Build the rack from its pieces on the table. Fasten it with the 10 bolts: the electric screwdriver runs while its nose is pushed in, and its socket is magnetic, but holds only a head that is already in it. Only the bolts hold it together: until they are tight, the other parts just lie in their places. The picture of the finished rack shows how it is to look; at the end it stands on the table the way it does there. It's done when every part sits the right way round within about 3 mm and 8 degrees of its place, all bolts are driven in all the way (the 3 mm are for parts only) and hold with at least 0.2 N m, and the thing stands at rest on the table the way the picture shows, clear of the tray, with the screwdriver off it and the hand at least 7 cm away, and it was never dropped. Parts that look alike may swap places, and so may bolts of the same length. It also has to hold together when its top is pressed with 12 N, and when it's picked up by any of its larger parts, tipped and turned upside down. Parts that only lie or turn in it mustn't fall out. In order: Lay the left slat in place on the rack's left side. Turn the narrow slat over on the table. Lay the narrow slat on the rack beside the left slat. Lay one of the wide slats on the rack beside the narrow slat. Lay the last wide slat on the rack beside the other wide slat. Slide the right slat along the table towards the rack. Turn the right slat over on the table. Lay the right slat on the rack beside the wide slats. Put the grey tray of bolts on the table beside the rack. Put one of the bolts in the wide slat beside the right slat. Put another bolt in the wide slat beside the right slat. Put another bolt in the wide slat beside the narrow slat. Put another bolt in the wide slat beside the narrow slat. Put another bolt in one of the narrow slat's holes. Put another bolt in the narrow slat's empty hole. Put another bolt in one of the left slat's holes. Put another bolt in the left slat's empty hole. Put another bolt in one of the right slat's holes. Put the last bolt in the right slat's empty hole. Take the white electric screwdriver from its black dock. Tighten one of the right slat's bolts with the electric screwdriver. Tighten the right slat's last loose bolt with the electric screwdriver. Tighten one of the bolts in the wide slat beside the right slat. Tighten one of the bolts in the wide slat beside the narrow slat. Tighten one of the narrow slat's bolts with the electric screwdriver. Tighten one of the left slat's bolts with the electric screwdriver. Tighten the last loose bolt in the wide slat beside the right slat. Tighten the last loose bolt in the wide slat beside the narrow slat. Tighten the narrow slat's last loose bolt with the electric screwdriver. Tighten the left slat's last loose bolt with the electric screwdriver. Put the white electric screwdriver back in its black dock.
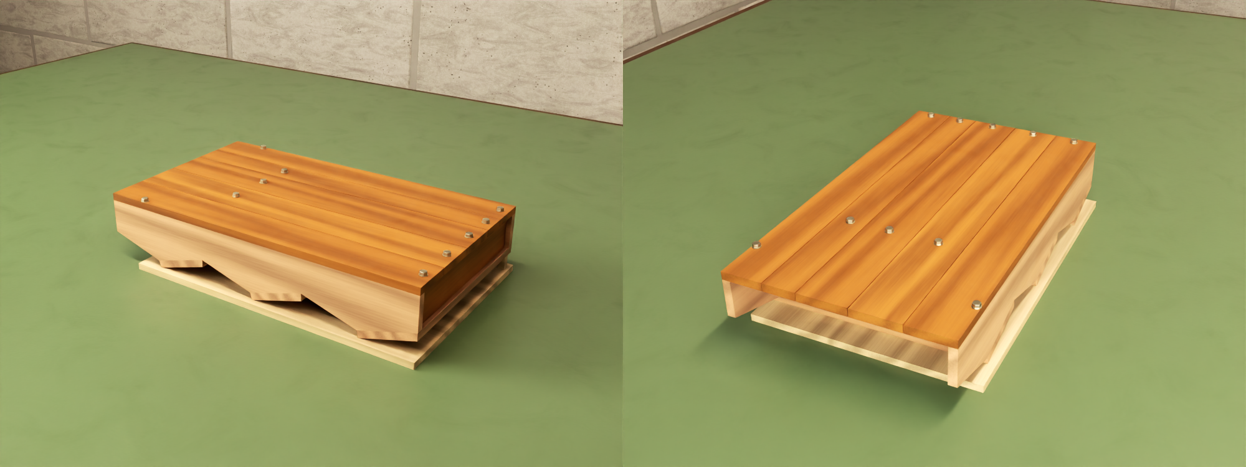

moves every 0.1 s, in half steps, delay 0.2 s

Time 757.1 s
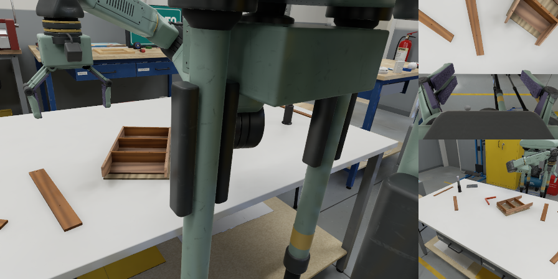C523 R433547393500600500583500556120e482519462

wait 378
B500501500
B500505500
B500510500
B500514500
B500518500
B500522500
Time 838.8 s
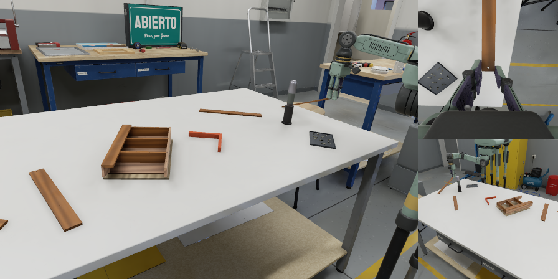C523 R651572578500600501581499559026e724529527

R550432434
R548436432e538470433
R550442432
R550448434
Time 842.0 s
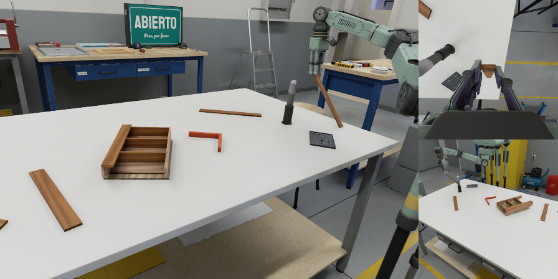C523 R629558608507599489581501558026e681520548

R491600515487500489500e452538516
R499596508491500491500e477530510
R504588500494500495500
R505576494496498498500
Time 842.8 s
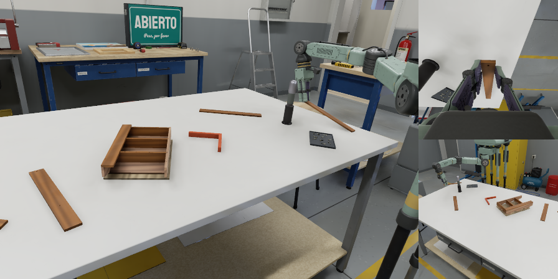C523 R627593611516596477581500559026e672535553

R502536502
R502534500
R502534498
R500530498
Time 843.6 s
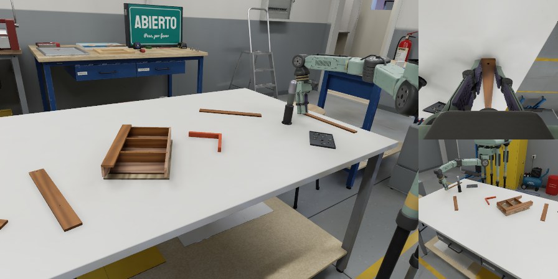C523 R627606610516596478581500559026e673542553

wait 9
R500502500500502500515
hold
hold
R500502500500500498500
hold
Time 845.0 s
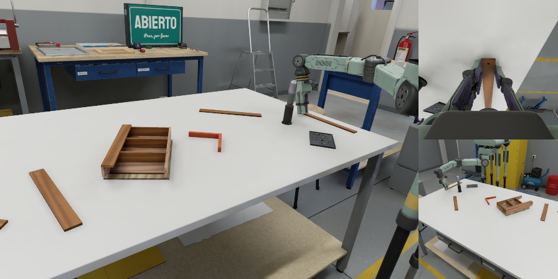C523 R627606610515596478581501558026e673542553

hold
hold
hold
R500496498
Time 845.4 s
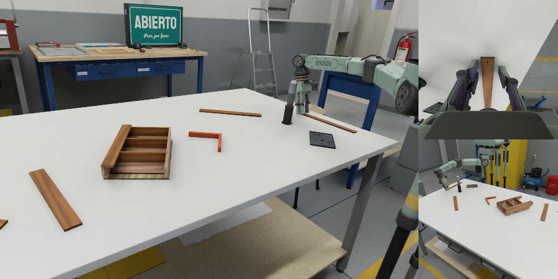C523 R627606610516596478581500558041e673542553

R502482496
R509468487502500502500e527474494
R525464466509500507500
R543474444517500512500
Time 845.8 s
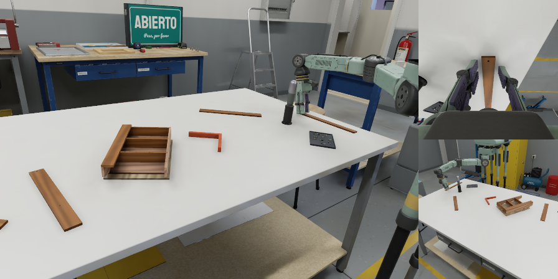C523 R627604610516596478581500558041e676539553

R557490427519498514500e645476448
R561506417517498514500
R562514415517500514500
R553516426515500513500e608502431
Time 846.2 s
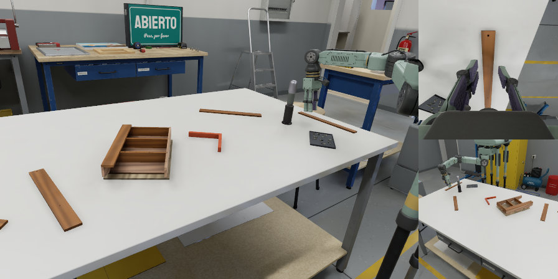C523 R637600598509599490581499559041e703534543

R536518451509500511500
R521518472503500506500
R509510489
hold
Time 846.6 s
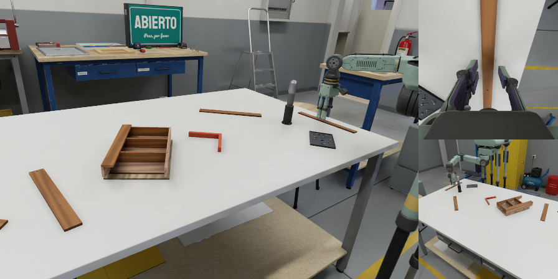C523 R646603584501600500581500559041e720535532

R500500500500500500500
hold
hold
hold
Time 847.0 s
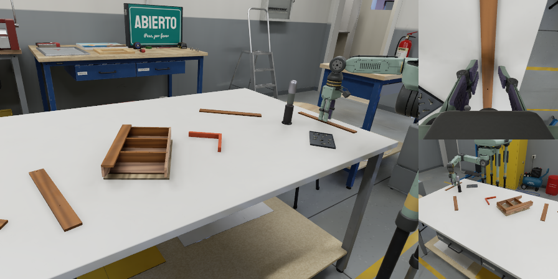C523 R647604584500600500581500559041e720535532

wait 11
R500502500
R498508500500502500500
R498514500
R498514500
R500510500
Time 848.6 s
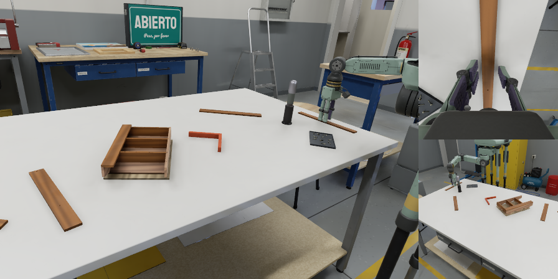C523 R646606584500600500581500558041e720536532

hold
R502500500500500500471
hold
R500500500
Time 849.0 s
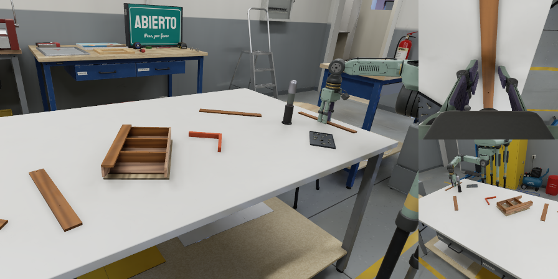C523 R646607584500600500581500558039e720537532

hold
hold
hold
hold
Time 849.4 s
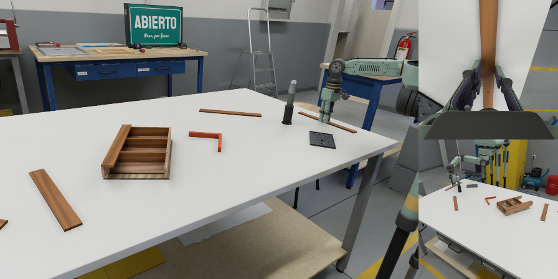C523 R646607584500600500581500558026e720537532

hold
hold
hold
hold
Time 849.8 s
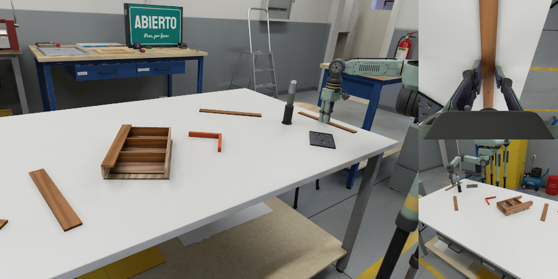C523 R646607584500600500581500558025e720537532

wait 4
Re500658504
hold
hold
hold
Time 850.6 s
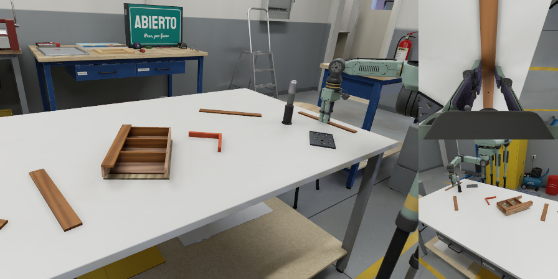C523 R646607583500600500581500559025e720555533

R500498498
R500484498
R500468498
R501450492
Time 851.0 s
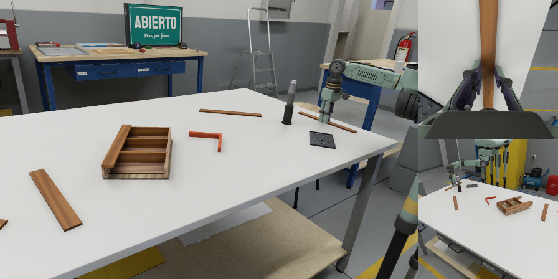C523 R646606583500600500581500558025e720556533

R501438486e506450497
R502434476e513430487
R505436466
R506440458e516452479
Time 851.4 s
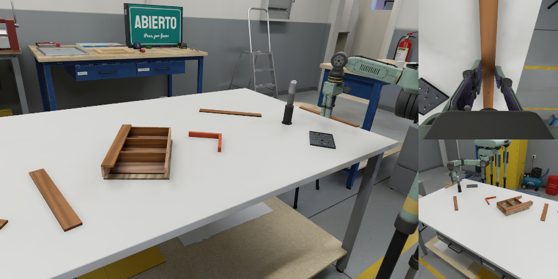C523 R647593581500600500581500558025e722546532

R506434458e516430473
R506434458
R506436458e512456477
R506438458
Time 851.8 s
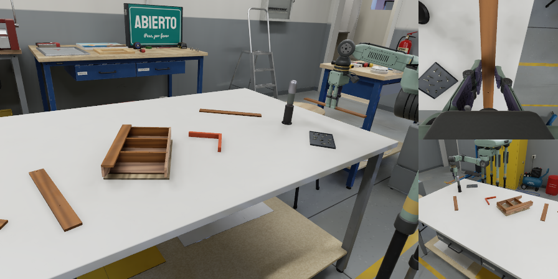C523 R648582573500600501581499558025e725535527

R506438458e510462477
R504440458e509442467
R502440456e507436462
R502438456
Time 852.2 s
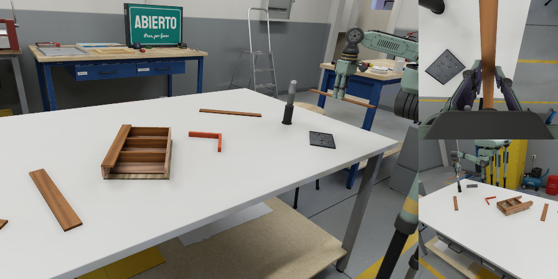C523 R649569564500600500581500558025e727525521

R504436458
R505436460e504470476
R505440462
R505452468
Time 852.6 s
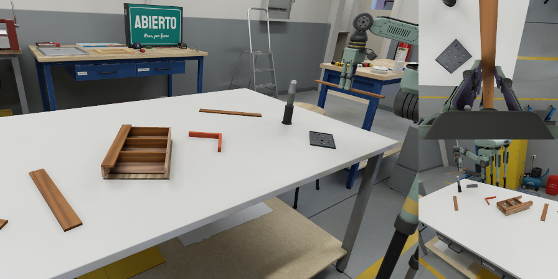C523 R649556555500600500581500558025e728517516

R502470480
R501484490
hold
hold
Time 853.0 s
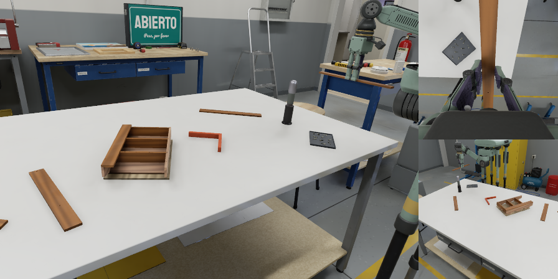C523 R650547549500600500581500558025e728514513

hold
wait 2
B500502500
B500505500
B501508500
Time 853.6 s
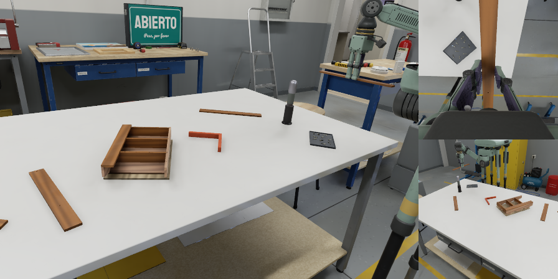C523 R650547549500600500581500558025e728514513

B501511500
B501515500
B502518501
B502520501
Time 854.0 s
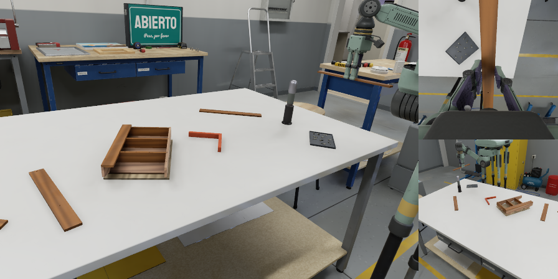C523 R646547547500600500581500558025e724514511

B502523500
B502526500
B502529501
B503531501
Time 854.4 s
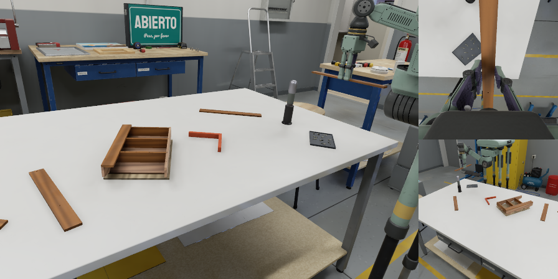C523 R638547543500600500581500559025e715514507

B503534500
B503535500
B503537501
B504539501
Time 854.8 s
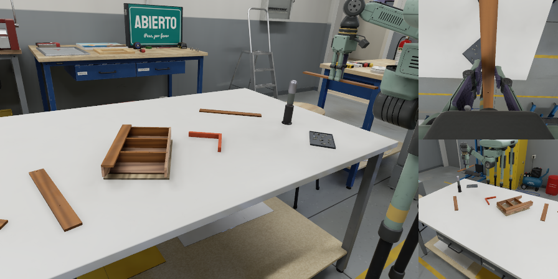C523 R625547536500600500581500559025e703514500

B504541501
B503542501
B503544501
B504544501
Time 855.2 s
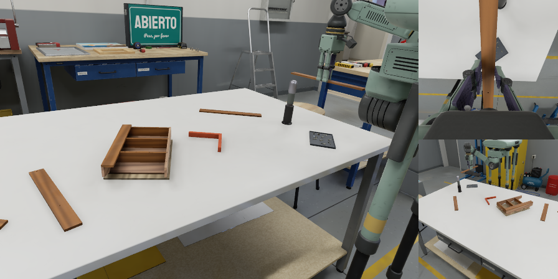C523 R609547528500600500581500559025e687514492

B504545501
B504547501
B504547501
B504547500
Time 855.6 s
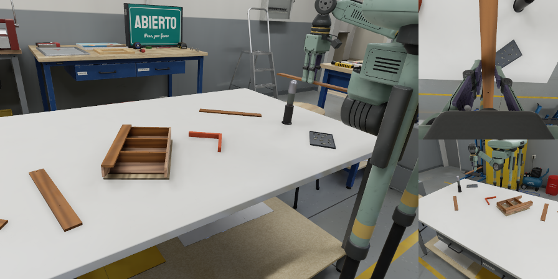C523 R592547518500600500581500559025e670514483

B504547500
B504547501
B504547501
B504545501
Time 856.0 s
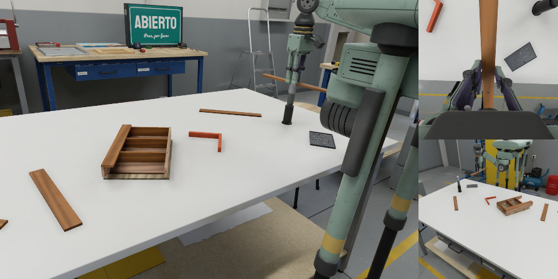C523 R575547509500600500581500559025e653514474

B504545501
B504544501
B504544501
B504541501
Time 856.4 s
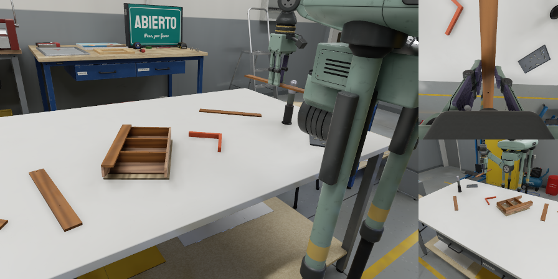C523 R557547500500600500580500560025e636514465

B503540501
B503538500
B503536500
B503533501
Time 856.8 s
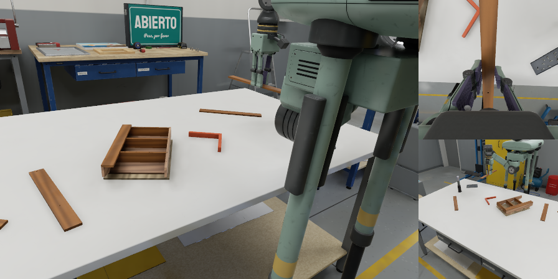C523 R542547491500600500580500560025e620514457

B503532501
B503529501
B502526500
B502523500
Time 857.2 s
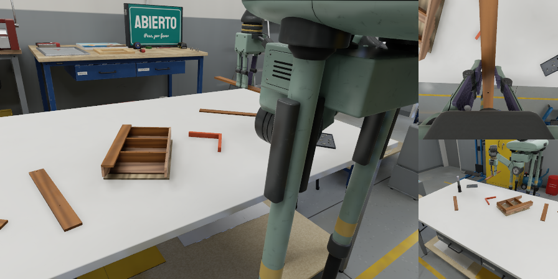C523 R530547485500600500580500560025e608514450

B502521500
B502518501
B501515501
B501512500
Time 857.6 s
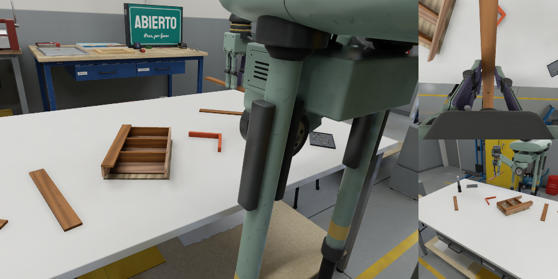C523 R522547480500600500580500560025e600514446

B501509500
B500506500
hold
hold
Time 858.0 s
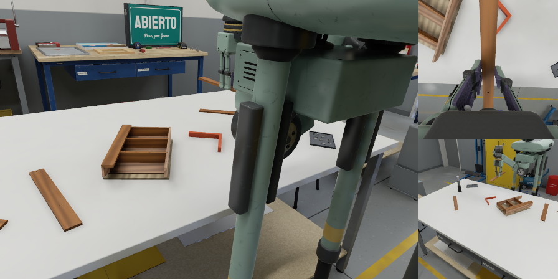C523 R518547478500600500580500560025e597514444

hold
hold
hold
hold
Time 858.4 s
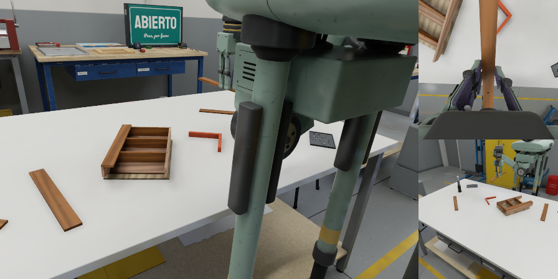C523 R518547478500600500580500560025e597514444

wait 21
R500494500
R496482500e493506511
R486478497500502500500
R462494493498508502500
R437514488498514504500e471498536
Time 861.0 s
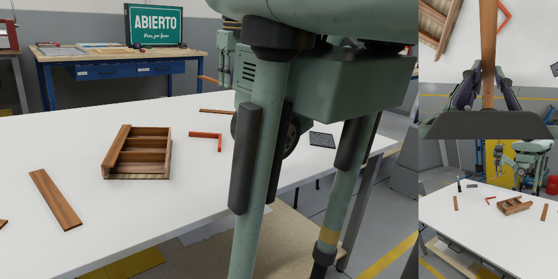C523 R517544478500600500580500560025e595514445

R421534485497516506500
R417544485499516508500
R415548485499518508500
R415548485497518508500e454518548
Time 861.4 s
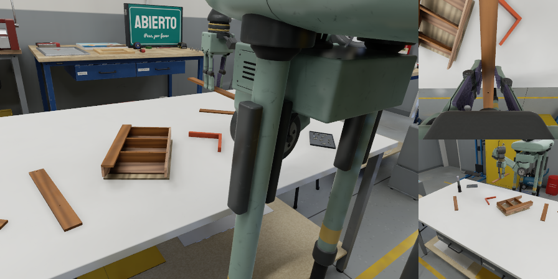C523 R502550475497600499586503550025e588513453

R413548486497518508500e449526554
R413548486497518508500
R413548482499518508500e441530551
R415548483499518508500
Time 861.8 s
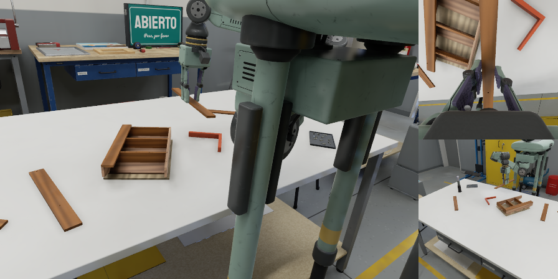C523 R484560472492600497592508538025e577516463

R415548483497518508500
R417548481497518508500
R413548480499518508500
R415548485499518508500
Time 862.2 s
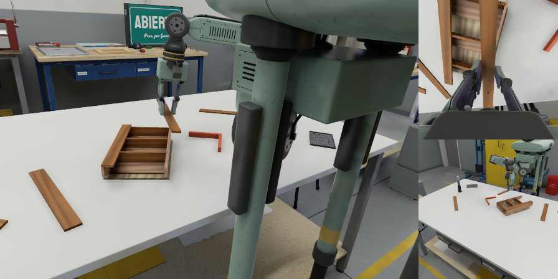C523 R466570468488599497596513526025e563520472

R411550486497518508500
R415550489497516508500
R428550492499514508500
R446548493499512506500e457512510
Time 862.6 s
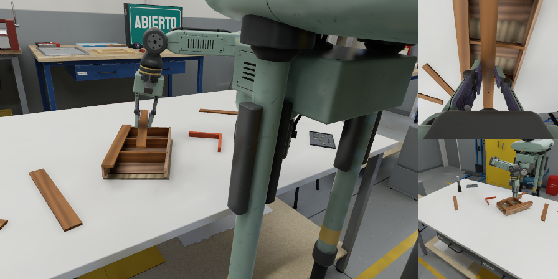C523 R448580465483599497598517514025e548523477

R472538498
R490524501
R498512500
hold
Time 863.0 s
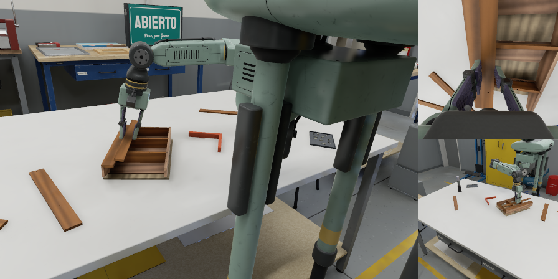C523 R441589464481598498598519508025e542525479

hold
hold
R502500502500502500500
hold
R500500500
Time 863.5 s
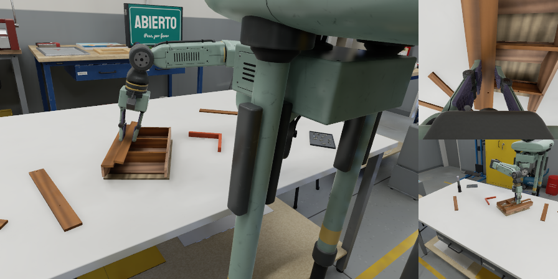C523 R441589464480598498598520508025e542525479

hold
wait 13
R500502500
R502506500500500502500
R502508500
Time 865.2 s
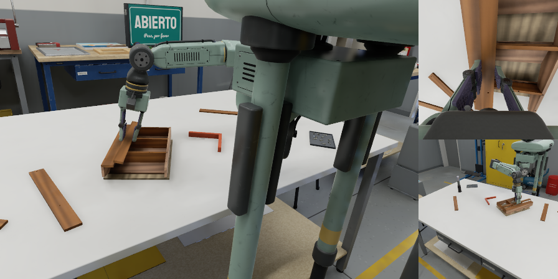C523 R441589464480598498598520508025e542525479

R502508500
R500506500
R500506500
hold
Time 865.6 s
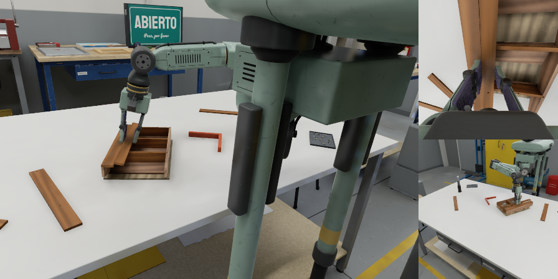C523 R441591464480598498598521508025e543527479

hold
hold
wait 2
Re497562516
hold
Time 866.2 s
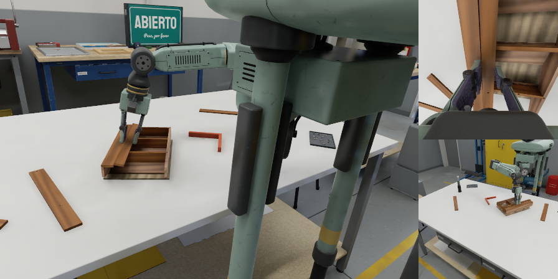C523 R441591464480598498598521508025e543527479

hold
R500500500
hold
hold
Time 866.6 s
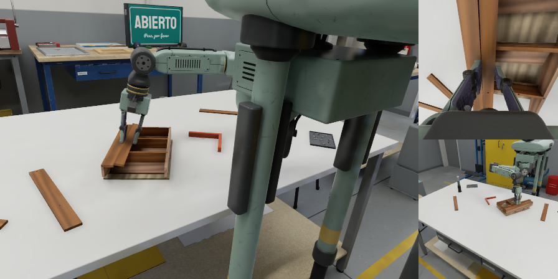C523 R441591464480598498598520508025e542535481

hold
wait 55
R500500500500500500514
R500500500500500500507
hold
